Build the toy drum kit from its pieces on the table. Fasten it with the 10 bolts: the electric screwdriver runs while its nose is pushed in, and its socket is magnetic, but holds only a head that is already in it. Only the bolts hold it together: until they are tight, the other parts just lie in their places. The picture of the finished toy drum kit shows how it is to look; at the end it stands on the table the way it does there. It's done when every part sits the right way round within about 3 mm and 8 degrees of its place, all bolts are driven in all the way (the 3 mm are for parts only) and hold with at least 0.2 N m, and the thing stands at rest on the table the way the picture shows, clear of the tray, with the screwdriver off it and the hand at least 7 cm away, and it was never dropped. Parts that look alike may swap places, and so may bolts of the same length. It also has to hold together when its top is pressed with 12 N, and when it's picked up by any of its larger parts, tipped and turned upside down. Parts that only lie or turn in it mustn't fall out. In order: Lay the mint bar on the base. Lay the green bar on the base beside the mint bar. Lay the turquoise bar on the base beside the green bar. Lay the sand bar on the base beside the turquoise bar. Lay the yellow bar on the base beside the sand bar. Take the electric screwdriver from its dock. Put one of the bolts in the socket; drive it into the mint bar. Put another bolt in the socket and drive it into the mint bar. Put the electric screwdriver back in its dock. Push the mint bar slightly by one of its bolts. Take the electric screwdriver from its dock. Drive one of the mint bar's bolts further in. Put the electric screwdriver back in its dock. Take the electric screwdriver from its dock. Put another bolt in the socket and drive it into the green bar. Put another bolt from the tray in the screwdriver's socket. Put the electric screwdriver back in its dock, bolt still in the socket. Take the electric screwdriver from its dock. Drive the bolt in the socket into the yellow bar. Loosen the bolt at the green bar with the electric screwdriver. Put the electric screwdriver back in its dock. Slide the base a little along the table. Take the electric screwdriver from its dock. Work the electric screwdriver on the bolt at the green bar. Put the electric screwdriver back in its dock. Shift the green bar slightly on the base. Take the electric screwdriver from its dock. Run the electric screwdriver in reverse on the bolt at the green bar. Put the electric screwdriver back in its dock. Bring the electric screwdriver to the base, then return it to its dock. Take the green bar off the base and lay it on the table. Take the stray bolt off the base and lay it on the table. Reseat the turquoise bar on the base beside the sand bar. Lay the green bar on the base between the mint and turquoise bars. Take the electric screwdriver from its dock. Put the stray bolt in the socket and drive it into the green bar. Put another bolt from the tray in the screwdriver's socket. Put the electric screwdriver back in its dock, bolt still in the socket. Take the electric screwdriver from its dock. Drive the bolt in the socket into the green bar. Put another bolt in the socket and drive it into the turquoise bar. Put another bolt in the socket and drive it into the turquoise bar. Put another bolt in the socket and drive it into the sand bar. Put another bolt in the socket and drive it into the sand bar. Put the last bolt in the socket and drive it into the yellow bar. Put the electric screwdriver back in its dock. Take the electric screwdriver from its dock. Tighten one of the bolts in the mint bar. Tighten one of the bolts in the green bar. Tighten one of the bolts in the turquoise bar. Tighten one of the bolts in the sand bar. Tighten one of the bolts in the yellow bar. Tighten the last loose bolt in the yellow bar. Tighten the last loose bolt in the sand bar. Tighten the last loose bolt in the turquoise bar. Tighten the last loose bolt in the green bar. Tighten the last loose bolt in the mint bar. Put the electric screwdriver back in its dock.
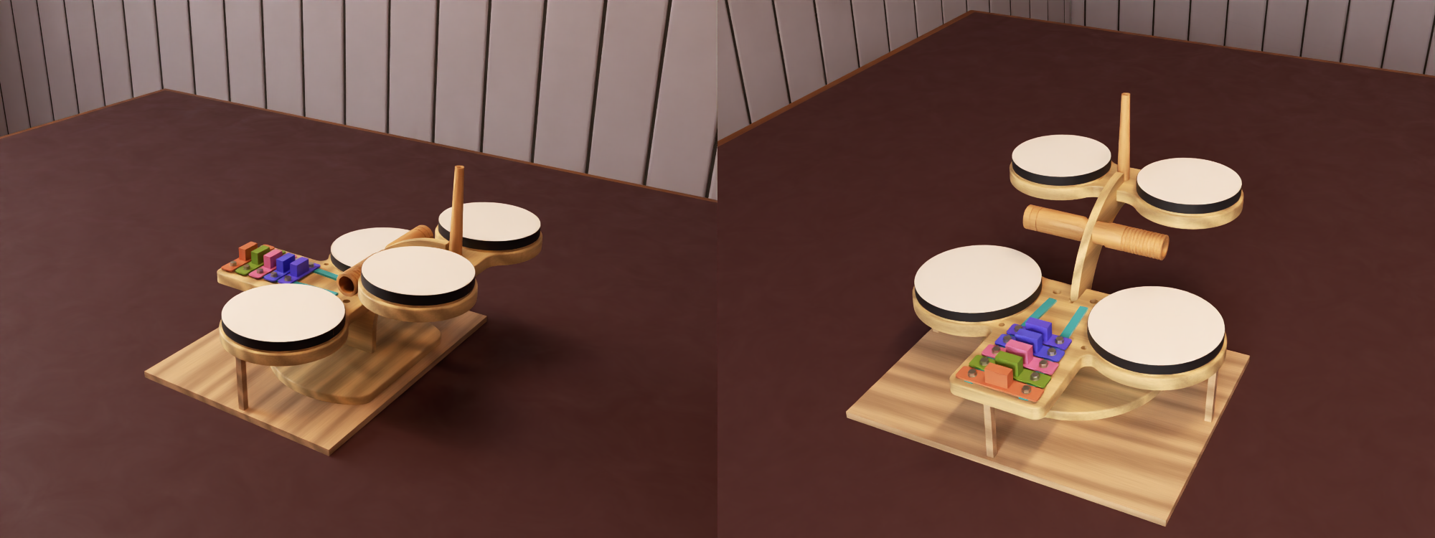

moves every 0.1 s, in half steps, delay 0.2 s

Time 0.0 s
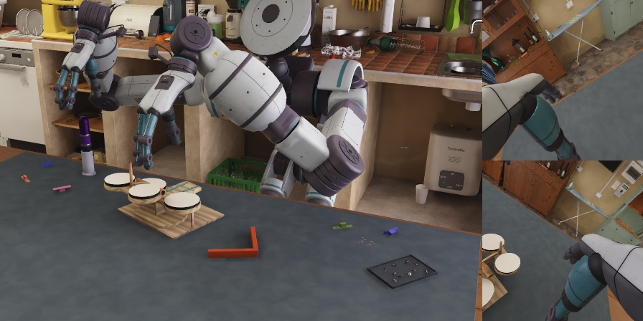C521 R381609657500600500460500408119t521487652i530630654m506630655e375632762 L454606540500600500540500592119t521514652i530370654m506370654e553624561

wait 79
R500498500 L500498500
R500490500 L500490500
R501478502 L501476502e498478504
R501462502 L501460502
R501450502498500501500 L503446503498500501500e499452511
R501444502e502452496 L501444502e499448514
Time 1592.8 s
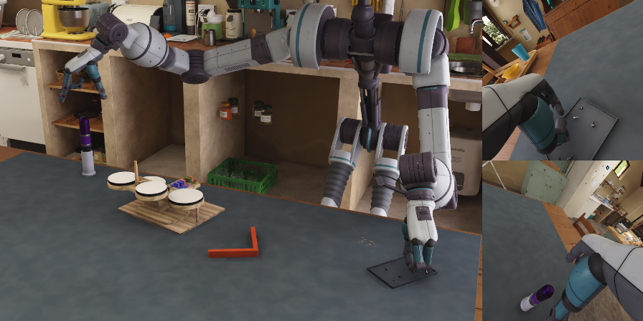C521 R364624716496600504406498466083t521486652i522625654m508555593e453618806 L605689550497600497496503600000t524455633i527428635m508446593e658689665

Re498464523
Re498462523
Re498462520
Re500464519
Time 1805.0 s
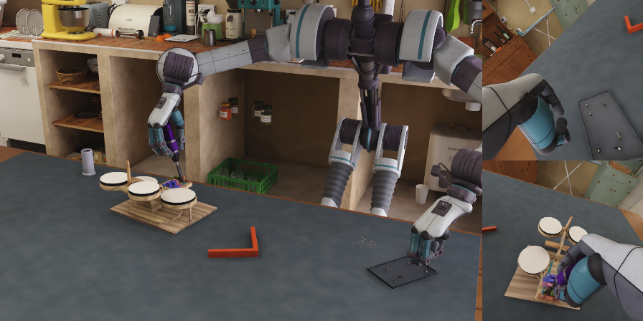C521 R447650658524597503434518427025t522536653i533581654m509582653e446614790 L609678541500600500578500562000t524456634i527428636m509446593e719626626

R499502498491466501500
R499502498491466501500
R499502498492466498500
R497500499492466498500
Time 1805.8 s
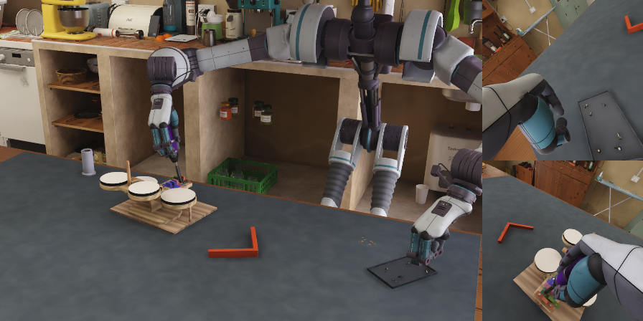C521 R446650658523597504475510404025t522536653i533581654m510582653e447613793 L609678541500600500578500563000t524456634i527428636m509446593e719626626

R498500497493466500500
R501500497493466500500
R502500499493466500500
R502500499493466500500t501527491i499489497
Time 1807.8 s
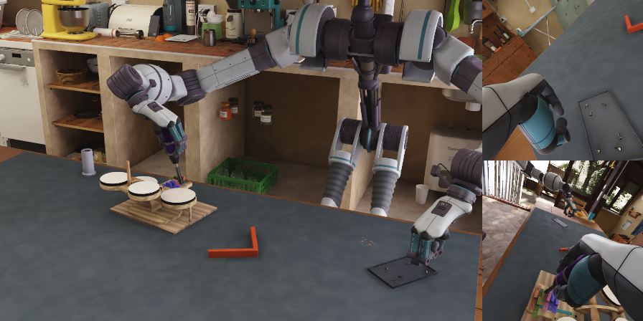C521 R446650656519598503574488434025t522536653i533581654m510582653e448630769 L609678541500600500578500562000t524456634i527428636m509446593e719626626

hold
Re521544477
hold
hold
hold
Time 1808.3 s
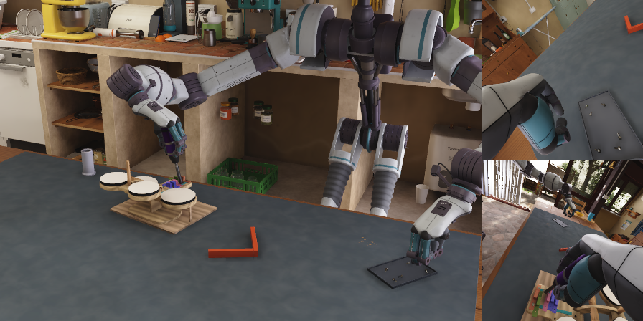C521 R446650656520598503574487434025t522536653i533581654m510582653e451635766 L609678541500600500578500563000t524456634i527428636m509446593e719626626

hold
hold
hold
hold
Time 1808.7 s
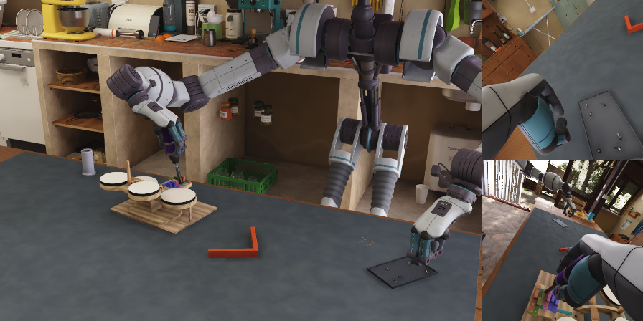C521 R446650656519598503574488433025t522536653i533581654m510582653e451635766 L609678541500600500578500562000t524456634i527428636m509446593e719626626

R503498501
R502498499500504500500
R500498500502508499500
R498498501502504499500
R498496501498494501500
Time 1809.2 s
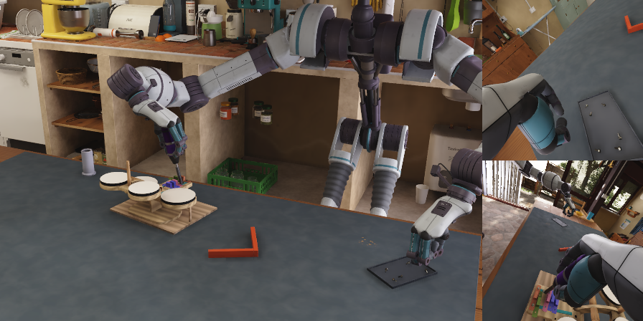C521 R446650656520598504571488431025t522536653i533581654m510582653e451635767 L609678541500600500578500562000t524456634i527428636m509446593e719626626

R500494500498496501500
R500496500502508499500
R498496501502506499500
R501496502498492501500
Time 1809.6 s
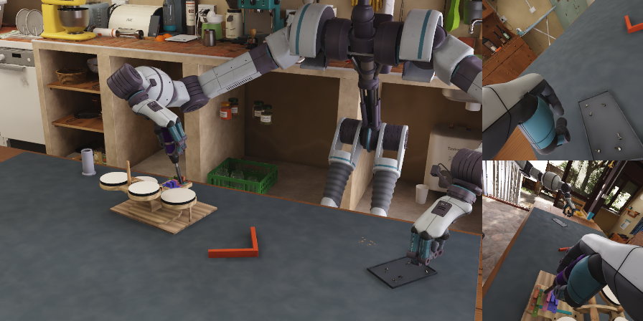C521 R446650656520598504571488431025t522536653i533581654m510582653e451635767 L609678540500600500578500562000t524456634i527428636m509446593e719626626

R502494499498494501500
R501496497502508499500t503527491
R497496499502508499500
R498496501498496501500
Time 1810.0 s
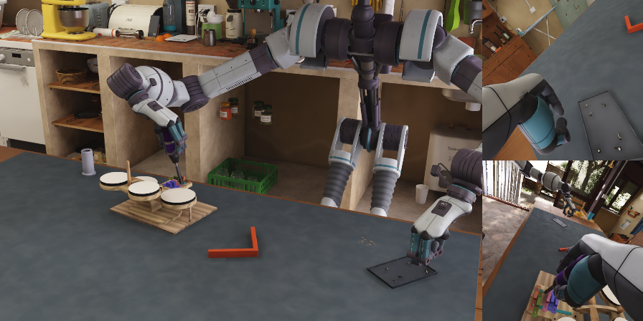C521 R446649655520598504571488431025t523536653i533581654m510582653e451635767 L609678540500600500578500562000t524456634i527428636m509446593e719626626

R500496500498494501500t502527491
R500496500502506499500
hold
R499496503500500500500
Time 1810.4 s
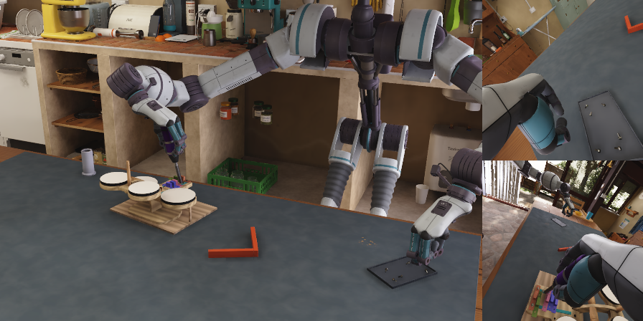C521 R446649655520598504571488431025t523536653i533581654m510582653e451635767 L609678540500600500578500563000t524456634i527428636m509446593e719626626

R501496502
hold
R500498500500498500500t501527491
hold
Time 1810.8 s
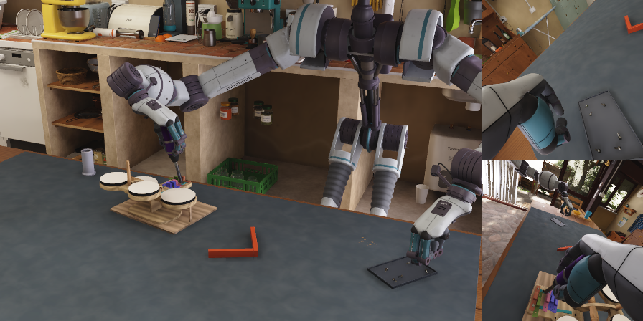C521 R446649656520598504571488431025t523536653i533581654m510582653e451635767 L609678541500600500578500562000t524456634i527428636m509446593e719626626

hold
hold
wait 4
R501496502501506502500
R502492503502514503500
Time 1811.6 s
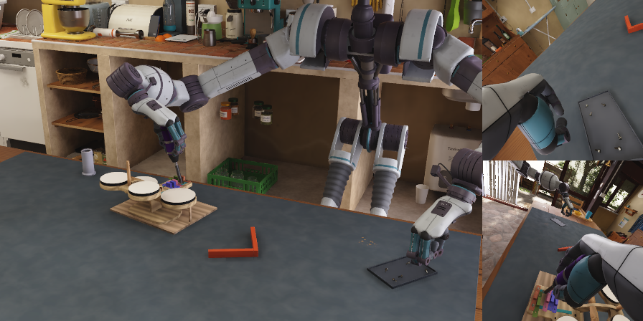C521 R446649656520598504572488431025t523536653i533581654m510582653e451635766 L609678541500600500578500562000t524456634i527428636m509446593e719626626

R501486506503528505500
R503482508504544507500
R505480508504556507500
R504480507506560506500
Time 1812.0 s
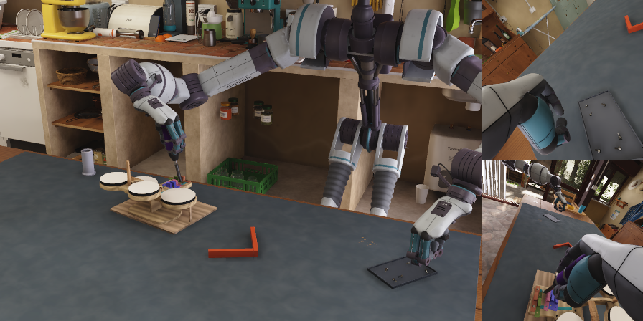C521 R446647656517598503557492418025t523536653i533581654m510582653e451633774 L609678540500600500578500562000t524456634i527428636m509446593e719626626

R502482503508560505500
R500488500511560503500
R502492499511560503500
R501492497511562503500
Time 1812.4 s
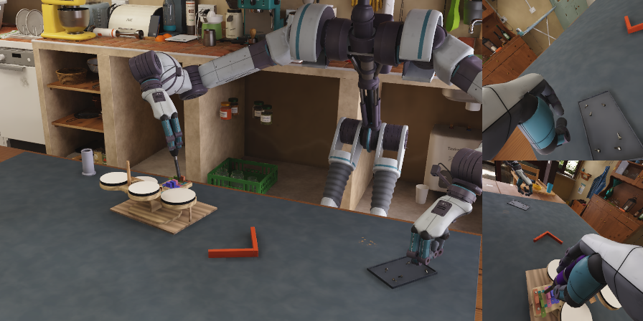C521 R447644657515599503518500402025t523536653i533581654m510582653e450627785 L609678541500600500578500562000t524456634i527428636m509446593e719626626

R502494499512560500500
R499494498512556500500
R499498498513556502500
R499498498511558503500
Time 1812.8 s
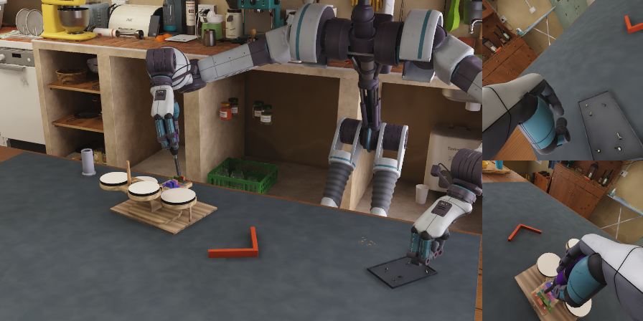C521 R447643657517598506471510405025t523536653i533581654m510582653e448622788 L609678541500600500578500563000t524456634i527428636m509446593e719626626

R502498499513558502500
R502498499513560502500
R501498497513560502500
R501500497514560500500
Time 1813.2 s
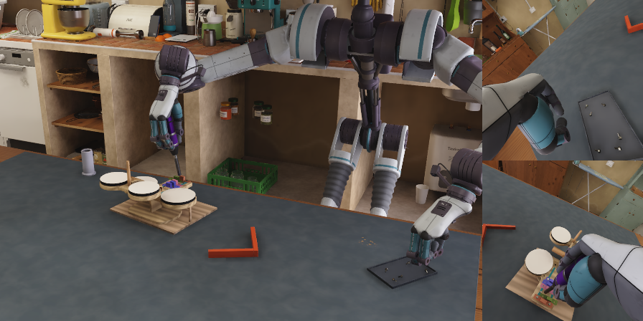C521 R447643657519598506438517424025t523536653i533581654m510582653e448623783 L609678541500600500578500563000t524456634i527428636m509446593e719626626

R501500497514558500500
R501498497515556502500e494500440
R502496499514548503500e488478454
R500494500510534501500e485468469
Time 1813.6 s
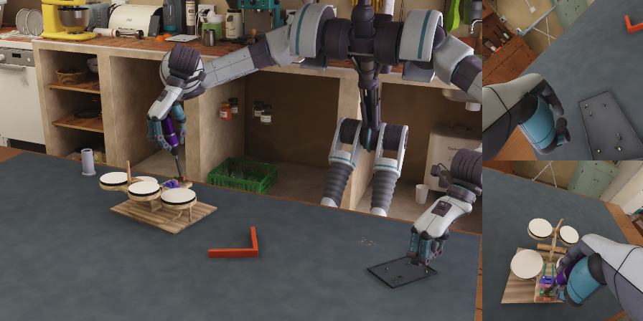C521 R447644656522597506412523458025t523536653i533581654m510582653e447626771 L609678540500600500578500563000t524456634i527428636m509446593e719626626

R500496500507520500500e489476483
hold
R500498500501502502500
R501500502
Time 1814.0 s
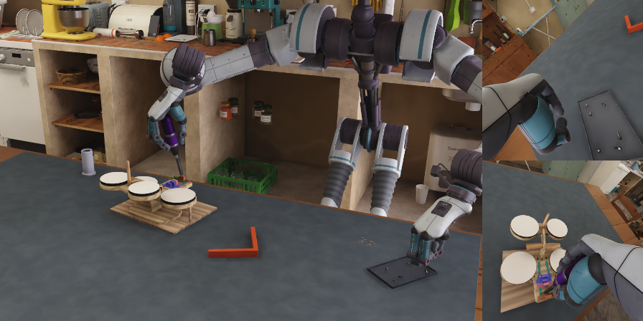C521 R447643656523597507406524475025t523536653i533581654m510582653e445621767 L609678540500600500578500563000t524456634i527428636m509446593e719626626

hold
hold
hold
hold
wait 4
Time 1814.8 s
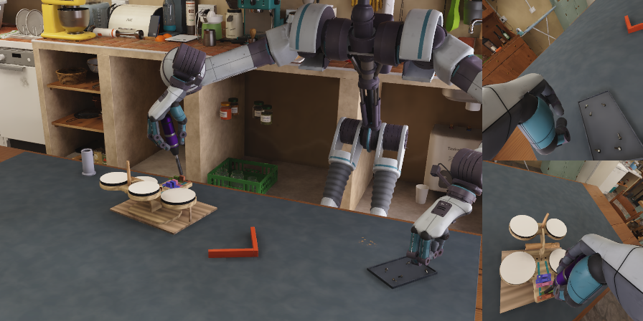C521 R447643656522597507406524475025t523536653i533581654m510582653e445622767 L609678541500600500578500563000t524456634i527428636m509446593e719626626

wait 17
Rt501526491
hold
R501500497e498494501
R502504496e495488503
R503508493e494486501
R503512493
R503512493e498494501
R502512496
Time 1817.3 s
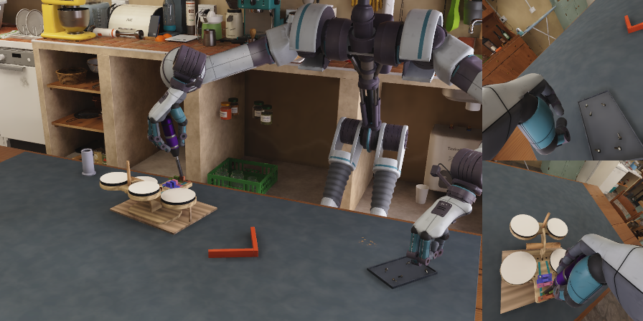C521 R447645655522597508406523475025t523536653i533581654m510582653e445620767 L609678541500600500578500562000t524456634i527428636m509446593e719626626

R502506499
R502504499
R502502499
hold
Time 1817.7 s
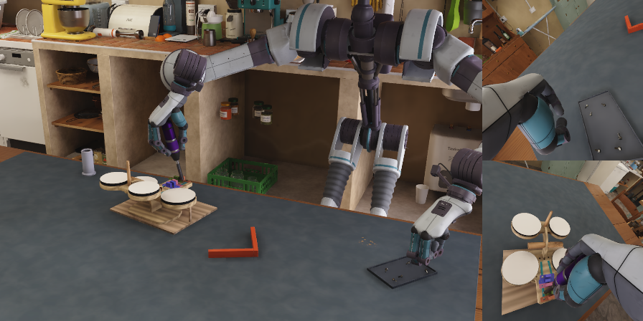C521 R448648655522597507406524475025t523536653i533581654m510582653e445619767 L609678541500600500578500562000t524456634i527428636m509446593e719626626

hold
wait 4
Rt500526491
hold
hold
